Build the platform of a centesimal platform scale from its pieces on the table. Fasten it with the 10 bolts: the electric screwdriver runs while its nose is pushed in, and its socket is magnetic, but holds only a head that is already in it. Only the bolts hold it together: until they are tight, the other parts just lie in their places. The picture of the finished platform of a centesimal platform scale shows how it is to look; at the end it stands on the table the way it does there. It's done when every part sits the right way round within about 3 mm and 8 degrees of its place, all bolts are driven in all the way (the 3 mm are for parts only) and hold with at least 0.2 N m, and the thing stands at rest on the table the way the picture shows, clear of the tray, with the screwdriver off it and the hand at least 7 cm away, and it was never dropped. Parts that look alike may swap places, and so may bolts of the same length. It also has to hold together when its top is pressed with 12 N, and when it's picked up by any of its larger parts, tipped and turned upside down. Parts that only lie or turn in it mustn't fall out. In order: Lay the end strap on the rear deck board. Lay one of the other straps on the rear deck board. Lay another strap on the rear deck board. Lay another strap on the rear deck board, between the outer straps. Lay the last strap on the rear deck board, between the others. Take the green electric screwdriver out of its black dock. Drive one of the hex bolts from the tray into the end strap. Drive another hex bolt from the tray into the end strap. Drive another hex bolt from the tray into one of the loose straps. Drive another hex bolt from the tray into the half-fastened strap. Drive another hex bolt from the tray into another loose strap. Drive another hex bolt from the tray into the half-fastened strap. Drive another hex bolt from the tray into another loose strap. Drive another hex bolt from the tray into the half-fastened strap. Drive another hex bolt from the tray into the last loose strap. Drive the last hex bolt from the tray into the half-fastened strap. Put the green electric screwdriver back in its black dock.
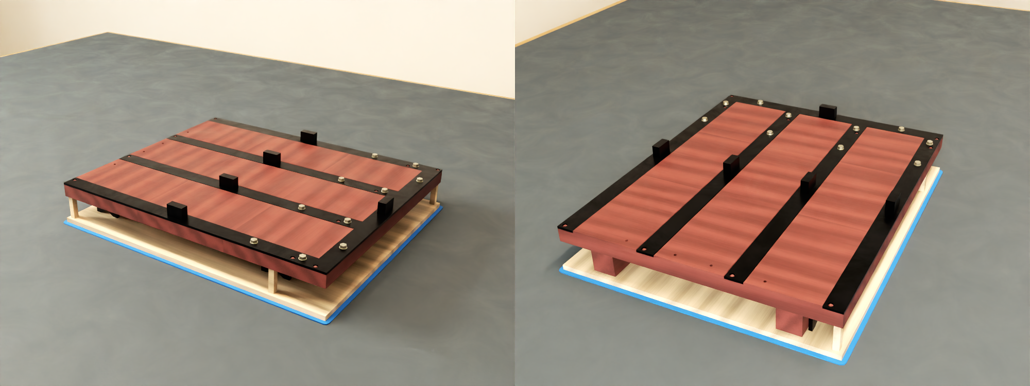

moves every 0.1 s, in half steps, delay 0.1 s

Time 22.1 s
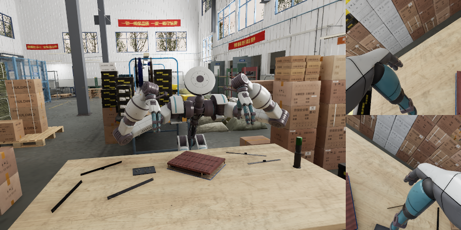C511 R470580565500600500514500401119t521487652i530630654m506630655e402610631 L604573570500600500486500599119t521514652i530370654m506370654e685587631

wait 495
R500494500e497490503 L500494500
R500484500e495480505 L500484500
R499474502e496470507 L501474502
R499466502e496464509 L499466502
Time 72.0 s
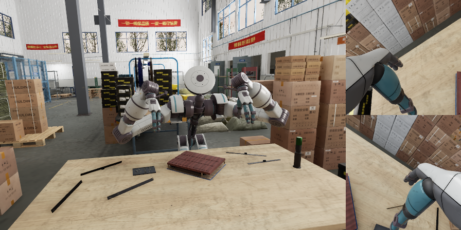C511 R470577565500600500514500401119t521487652i530630654m506630655e402608631 L604571570500600500486500599119t521514652i530370654m506370654e685585631

R501460502e496456509 L501460502
R500454500e496448507 L500454500
R500448500e496444507 L500448500
R500440500498500501500e498438507 L500440500
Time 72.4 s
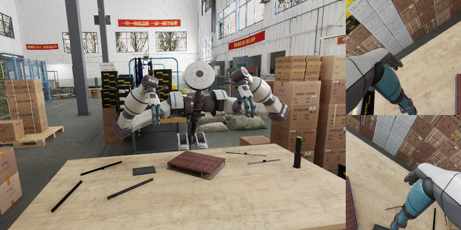C511 R470570565500600500514500401119t521487652i530630654m506630655e401598633 L603563570500600499486501599119t521514652i530370654m506370654e685576632

R500432500e498432509 L500434500498500501500e490446503
R500428500e501426510 L501430502e489442505
R500424500e501422512 L501424502e490434509
R500422500499500498500e504420515 L500420500e490426511
